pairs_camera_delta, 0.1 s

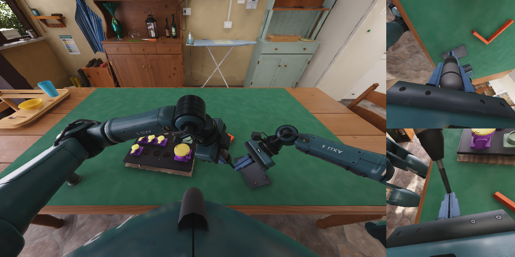R 176 154 512, -70 62 34, -25 -67 70, 1. L 95 81 408, 48 53 70, 31 -85 43, 35. Base. Head 0 44. Camera 543, 0 -72 -70

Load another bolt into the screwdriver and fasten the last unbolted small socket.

R: position x=+0 y=+0 z=+0 grip=+15 | L: position x=+0 y=-1 z=-1 rotation rx=+0.1 ry=+0.0 rz=+0.0 grip=-10 | base forward=+0 left=+0 turn_left=+0.0
